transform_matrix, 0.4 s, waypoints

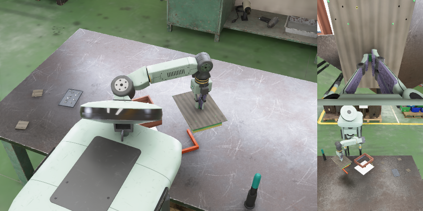R 699 -92 261, -1 1 -100, 67 -74 -2, 7. Base. Camera -524 -422 1448, 66 29 -69, 39 -92 -1
matrix: 0.739 0.673 -0.014 0.699 0.674 -0.739 0.015 -0.092 0.000 -0.020 -1.000 0.261; gripper: 0.007
base: 0.000 0.000 0.000

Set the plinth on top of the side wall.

matrix: 0.316 0.948 -0.025 0.671 0.949 -0.315 0.023 0.005 0.014 -0.031 -0.999 0.269
